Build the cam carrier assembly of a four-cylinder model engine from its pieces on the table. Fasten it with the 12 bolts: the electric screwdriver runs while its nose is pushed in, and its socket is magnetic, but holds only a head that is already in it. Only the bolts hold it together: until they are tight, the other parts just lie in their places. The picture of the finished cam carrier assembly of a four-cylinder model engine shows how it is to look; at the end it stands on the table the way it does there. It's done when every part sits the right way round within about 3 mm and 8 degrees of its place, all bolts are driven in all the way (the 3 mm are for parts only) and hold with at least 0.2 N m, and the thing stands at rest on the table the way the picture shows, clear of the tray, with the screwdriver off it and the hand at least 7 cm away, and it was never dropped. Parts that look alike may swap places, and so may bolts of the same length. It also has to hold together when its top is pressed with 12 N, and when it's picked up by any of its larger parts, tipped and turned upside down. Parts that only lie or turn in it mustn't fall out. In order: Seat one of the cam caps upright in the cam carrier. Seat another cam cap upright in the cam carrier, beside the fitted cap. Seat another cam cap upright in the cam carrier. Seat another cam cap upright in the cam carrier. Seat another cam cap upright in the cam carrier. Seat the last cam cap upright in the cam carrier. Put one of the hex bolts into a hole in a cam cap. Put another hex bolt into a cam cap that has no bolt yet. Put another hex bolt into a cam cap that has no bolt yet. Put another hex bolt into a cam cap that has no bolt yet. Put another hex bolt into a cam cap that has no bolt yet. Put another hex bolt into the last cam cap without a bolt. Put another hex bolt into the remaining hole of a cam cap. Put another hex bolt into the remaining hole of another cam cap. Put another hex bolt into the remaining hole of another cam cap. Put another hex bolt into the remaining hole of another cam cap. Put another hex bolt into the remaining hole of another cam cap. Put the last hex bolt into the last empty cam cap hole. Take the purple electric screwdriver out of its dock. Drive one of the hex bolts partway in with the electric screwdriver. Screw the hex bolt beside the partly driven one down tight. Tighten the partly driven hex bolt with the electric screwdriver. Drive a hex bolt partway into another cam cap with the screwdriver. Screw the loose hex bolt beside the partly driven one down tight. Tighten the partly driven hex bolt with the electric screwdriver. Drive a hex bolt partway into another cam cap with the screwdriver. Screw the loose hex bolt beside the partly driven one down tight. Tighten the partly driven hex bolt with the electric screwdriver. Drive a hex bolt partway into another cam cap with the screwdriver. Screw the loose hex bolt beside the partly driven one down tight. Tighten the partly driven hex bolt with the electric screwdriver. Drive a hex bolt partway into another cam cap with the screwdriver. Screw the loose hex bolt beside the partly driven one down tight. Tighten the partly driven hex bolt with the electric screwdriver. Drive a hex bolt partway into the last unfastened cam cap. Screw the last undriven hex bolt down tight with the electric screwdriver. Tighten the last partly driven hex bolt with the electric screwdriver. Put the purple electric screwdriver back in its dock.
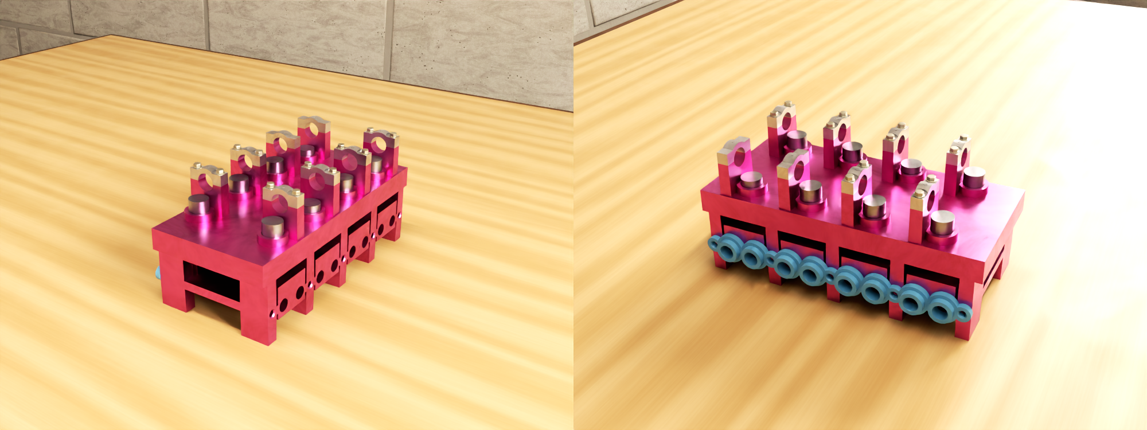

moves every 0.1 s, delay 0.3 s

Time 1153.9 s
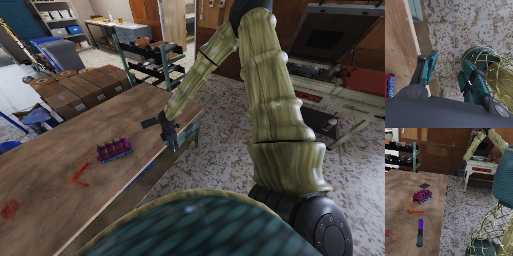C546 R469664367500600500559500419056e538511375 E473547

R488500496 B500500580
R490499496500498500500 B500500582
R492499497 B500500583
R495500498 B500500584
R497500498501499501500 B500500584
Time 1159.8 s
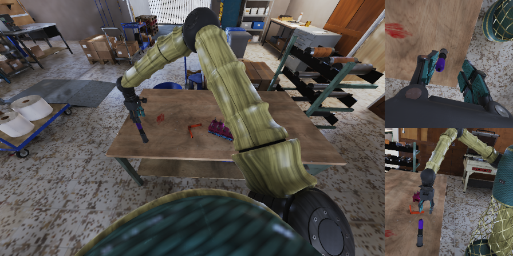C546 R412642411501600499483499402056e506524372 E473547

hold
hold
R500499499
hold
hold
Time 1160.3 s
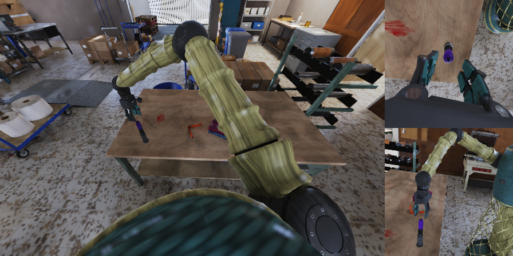C546 R406643414500600499477499403056e502527373 E473547

R500500500
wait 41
R500501500
R499504500
R499508500
R500515500
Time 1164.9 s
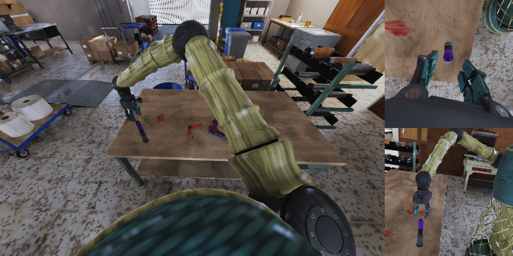C546 R406643414500600500477499403056e502527373 E473547

R501521500
R501528500
R500532501e493520504
R501534500
R501532500
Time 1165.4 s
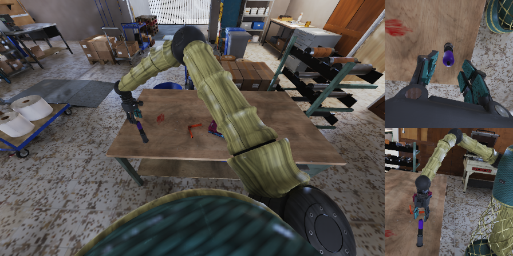C546 R406654415500600499477499403056e500532374 E473547

R501529500501500500500e494519503
R500524500
R500519500
R500512500
R500507499
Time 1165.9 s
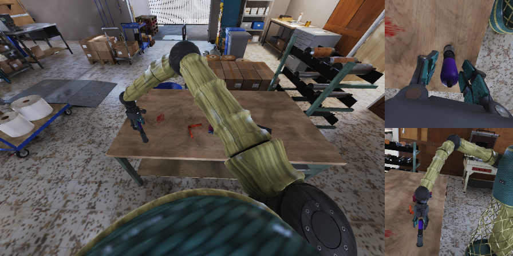C546 R406669415500600500477500403056e497543375 E473547

hold
R500500499
R500500499
hold
hold
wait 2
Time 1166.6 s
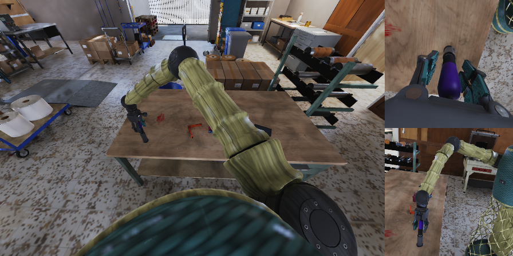C546 R406672415500600500477500403056e496545375 E473547

hold
hold
hold
hold
R500501500
hold
R500500499
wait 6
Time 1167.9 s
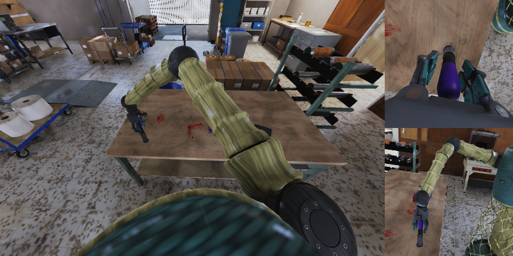C546 R406672415500600500477500403056e496545375 E473547

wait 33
R500500500500500500460
R500500500500500500460
R500500500500500500460
R500499500500500500478
R500500500
hold
hold
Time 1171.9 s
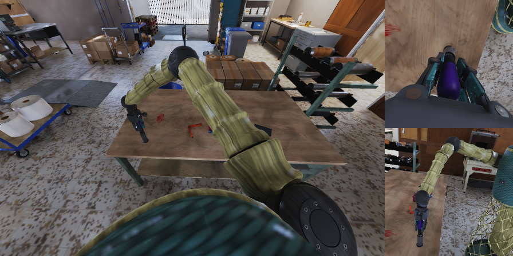C546 R406672415500600500477500403029e496545375 E473547

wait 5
R500498500
R500496500
R500491500
R500486499
R499480499
R499475500e505487500
R499470501
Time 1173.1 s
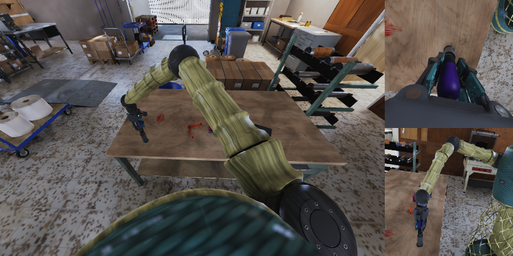C546 R406670415500600500477500403029e496543375 E473547

R500468500
R501464499
R500462499
R500465499e508483497
R500472499
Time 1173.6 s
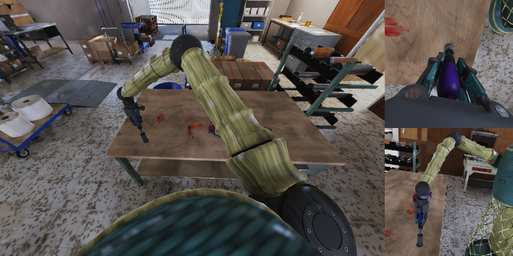C546 R406655415500600500477500403029e500533374 E473547

R500480500
R499487500
R499493499
hold
hold
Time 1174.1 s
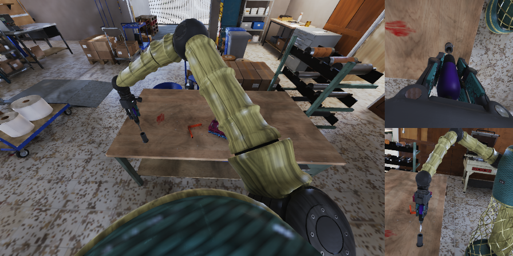C546 R406642415500600500477500403029e502526372 E473547

hold
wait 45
R504499500500502500500
R510499499501505500500
R520498498502511499500
R529498496503516499500
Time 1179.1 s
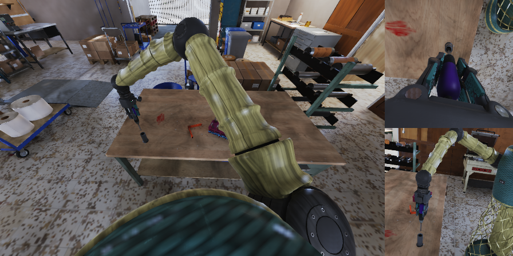C546 R406641414500600500476500403029e503526372 E473547

R537497495503521499500e518473494
R545498496503526499500
R550499498504529499500
R552499498504530499500
R551497497504530499500e513470485
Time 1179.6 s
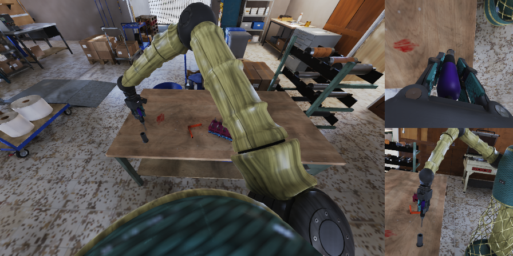C546 R420641413501600504450505413029e511513369 E473547

R550497497503530499500
R550498498503530500500
R549500499503530500500
R549499499503530500500
R550497500504530501500e506480486
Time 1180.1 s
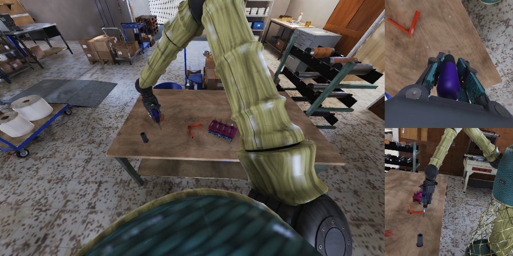C546 R448641412506599510412509454029e517497361 E473547

R551497501504530501500
R552497500503530501500
R551497501502530502500
R551497502502530502500e512489492
R552497503502530502500
